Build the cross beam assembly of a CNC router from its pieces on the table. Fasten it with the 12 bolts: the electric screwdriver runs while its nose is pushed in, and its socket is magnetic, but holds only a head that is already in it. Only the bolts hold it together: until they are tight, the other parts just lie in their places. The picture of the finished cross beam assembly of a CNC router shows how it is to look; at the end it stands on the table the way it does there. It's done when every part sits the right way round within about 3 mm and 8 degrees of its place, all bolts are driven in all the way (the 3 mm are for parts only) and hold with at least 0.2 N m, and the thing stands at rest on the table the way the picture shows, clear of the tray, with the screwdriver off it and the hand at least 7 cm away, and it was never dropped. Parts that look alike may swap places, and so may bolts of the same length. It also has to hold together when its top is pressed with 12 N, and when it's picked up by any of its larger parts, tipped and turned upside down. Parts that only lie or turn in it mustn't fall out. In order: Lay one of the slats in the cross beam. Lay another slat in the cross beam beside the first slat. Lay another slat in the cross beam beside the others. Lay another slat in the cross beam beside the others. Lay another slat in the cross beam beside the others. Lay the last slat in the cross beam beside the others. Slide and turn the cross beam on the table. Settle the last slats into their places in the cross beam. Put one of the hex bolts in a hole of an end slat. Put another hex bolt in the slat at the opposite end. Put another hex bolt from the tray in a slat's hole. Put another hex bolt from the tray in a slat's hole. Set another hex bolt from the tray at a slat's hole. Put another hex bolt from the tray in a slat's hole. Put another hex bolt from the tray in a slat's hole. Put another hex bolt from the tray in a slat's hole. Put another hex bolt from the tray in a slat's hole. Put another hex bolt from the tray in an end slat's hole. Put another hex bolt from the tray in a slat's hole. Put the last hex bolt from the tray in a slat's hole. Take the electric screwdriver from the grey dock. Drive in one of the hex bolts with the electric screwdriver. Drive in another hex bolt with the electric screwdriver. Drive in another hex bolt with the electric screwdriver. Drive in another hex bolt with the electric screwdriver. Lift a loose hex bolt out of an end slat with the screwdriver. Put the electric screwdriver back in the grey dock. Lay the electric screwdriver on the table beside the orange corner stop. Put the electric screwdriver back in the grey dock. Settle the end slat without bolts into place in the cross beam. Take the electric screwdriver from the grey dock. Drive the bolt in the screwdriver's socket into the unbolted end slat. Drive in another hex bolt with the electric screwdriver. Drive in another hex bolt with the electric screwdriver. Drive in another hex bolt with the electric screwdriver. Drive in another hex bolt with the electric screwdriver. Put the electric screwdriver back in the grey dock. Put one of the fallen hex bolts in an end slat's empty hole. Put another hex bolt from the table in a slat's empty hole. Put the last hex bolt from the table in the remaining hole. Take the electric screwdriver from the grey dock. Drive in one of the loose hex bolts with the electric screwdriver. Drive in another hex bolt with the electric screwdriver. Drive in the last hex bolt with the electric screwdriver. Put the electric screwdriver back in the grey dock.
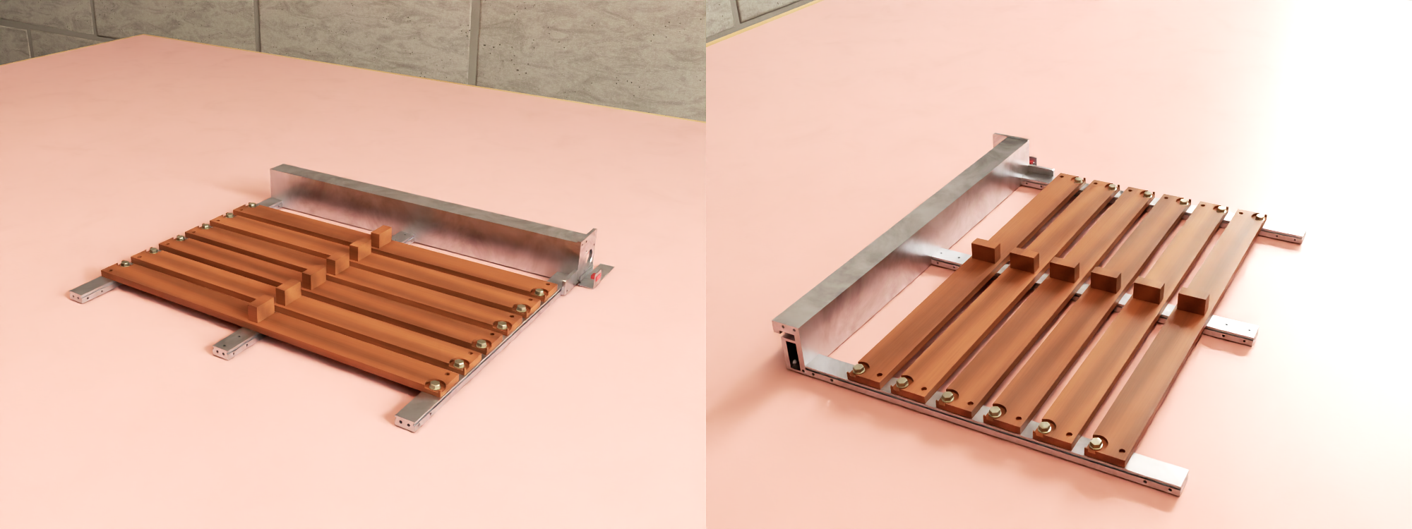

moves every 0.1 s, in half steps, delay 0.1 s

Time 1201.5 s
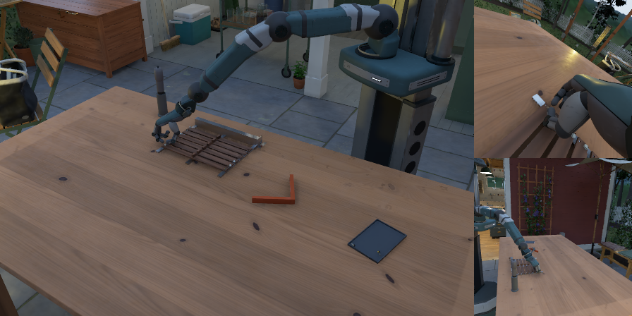C534 R432712599491596474404498527000t518536606i518559608m506544574e535609613

R494496480500498500500
R493500479500496500500i501495500
R493504483t499503500i500495500
R496508488t500503500
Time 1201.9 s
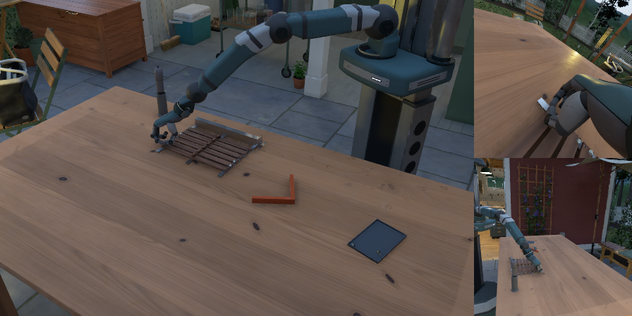C534 R431711595492596474403498525000t518539606i519554608m506544574e535610611

R499508494t500504500
R502506499t501502499i501497498m500500499
R502504504m500500498
R501504506t500502498m500500497
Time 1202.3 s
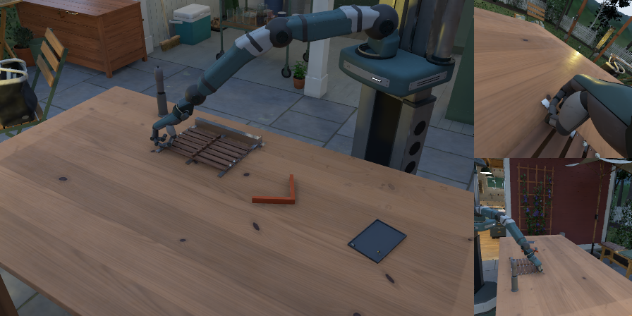C534 R430713593492596474403498524000t518541607i519552609m506543574e535612611

R501504506
R501502506m500500498
R504500507500502500500
R504498507
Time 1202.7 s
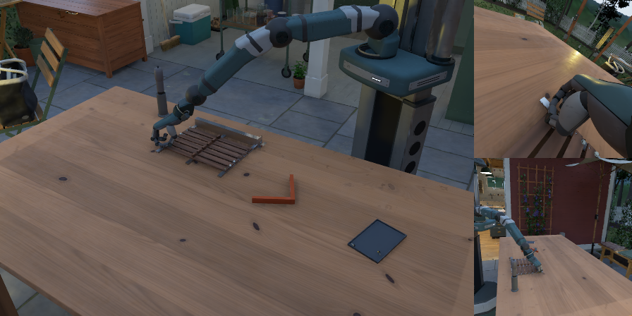C534 R431713595492596474403498524000t518541606i520552608m506543571e535613611

R502496508m500500499
R502498508
R502496508
R504494507
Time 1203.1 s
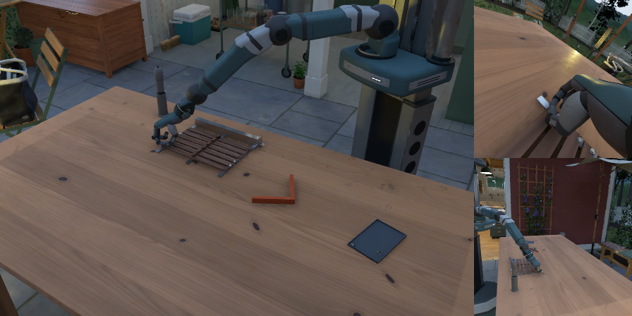C534 R431713596491596474403498525000t517541606i520551608m506544569e535611612

R501490502
R502486512500502500500
R507480539500506500500
R508480548500508500500
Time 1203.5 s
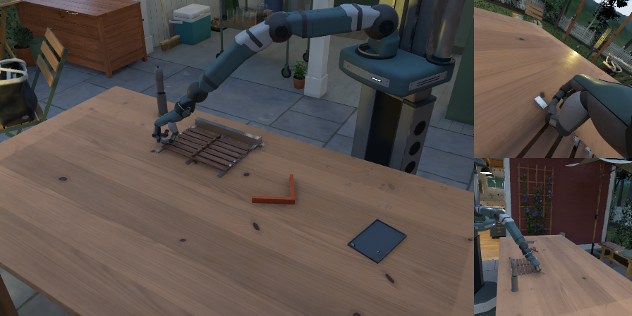C534 R432711598491596474403498526000t517541606i520551608m506544569e535608613

R504490529
R502500508500502500500
hold
hold
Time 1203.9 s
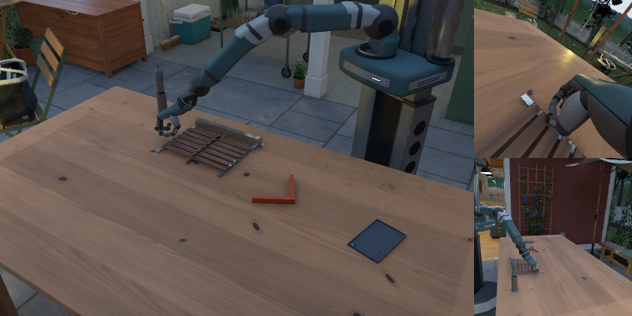C534 R433709604490596474404498530000t517541606i520551608m506544569e535603616

hold
hold
hold
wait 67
R500496500
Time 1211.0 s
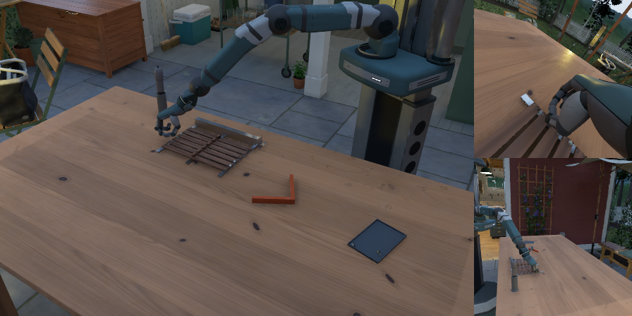C534 R433709604490596474405498530000t517541606i520551608m506544569e535603616

R497480499t501499500i500501500m500500501
R499460494500498500500t500495501i499506500m500500503
R507452471502494499500t500492502i498510500m500500505
R514452447502490499500t500493500
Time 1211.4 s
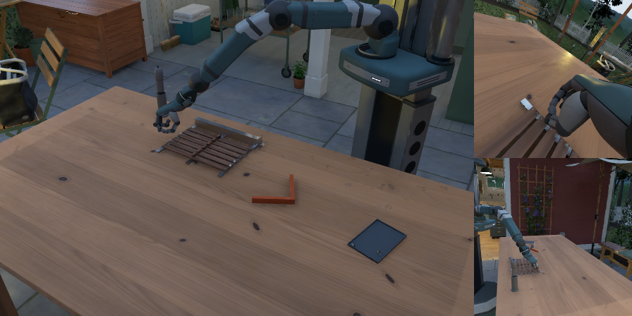C534 R433703603490596474404498529000t518539607i519554607m506543571e535600615

R520470423502488499500
R525488407500484500500
R529496402502484499500
R531496402502484499500
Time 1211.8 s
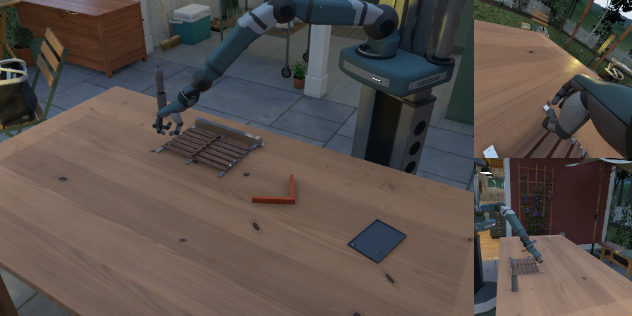C534 R438697586493596474402497518004t518533606i518561608m506544574e537592608

R536498403502482499500
R543500407502482499500
R546500407500484500500
R546500407500482500500
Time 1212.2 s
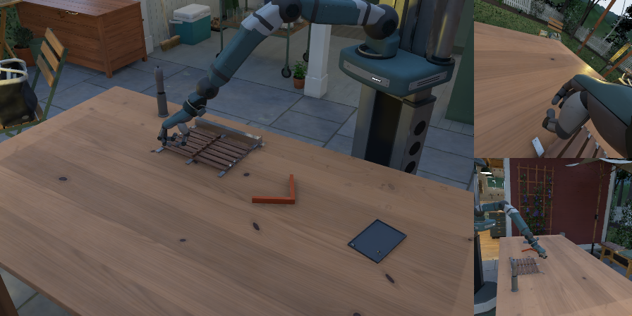C534 R446697566497597475400498505004t518533606i518561608m506544574e539588599

R548500408502482499500
R552502411502482499500
R555502412502482499500
R555500412500482500500
